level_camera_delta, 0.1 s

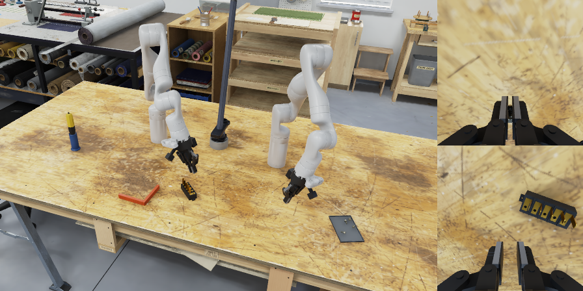R -85 917 1304, 30 95 -10, -66 28 70, 15. L 316 981 1194, -27 96 9, -78 -16 -60, 4. Camera 1078, 2 53 85, 100 -3 0

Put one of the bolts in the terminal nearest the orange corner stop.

R501488502511536486500 L450494513505490506496
